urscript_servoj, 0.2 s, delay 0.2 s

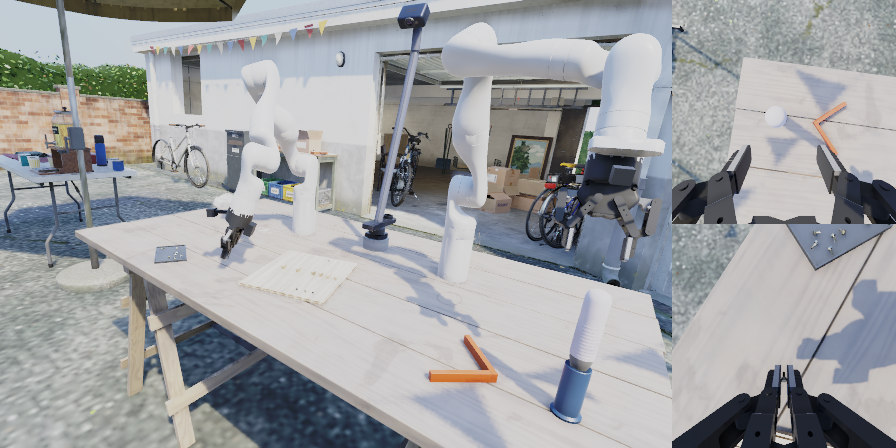R joints 12 45 -23 98 -131 -51 56, 544 -207 68, 18 -30 -94, -86 -50 0, 6. L joints -4 32 72 89 -50 75 -106, 460 672 297, 34 5 -94, 14 -99 0, 71. Camera 1170 656 466, -78 -57 -27, -60 80 6
servoj([0.2077, 0.7788, -0.4057, 1.7090, -2.2811, -0.8963, 0.9723]) # right
rq_move(237) # right
servoj([-0.0701, 0.5574, 1.2484, 1.5602, -0.8695, 1.3056, -1.8470]) # left
rq_move(44) # left

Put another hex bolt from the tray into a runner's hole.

servoj([0.1354, 0.8453, -0.5997, 1.5391, -2.4973, -0.9625, 1.1250]) # right
rq_move(254) # right
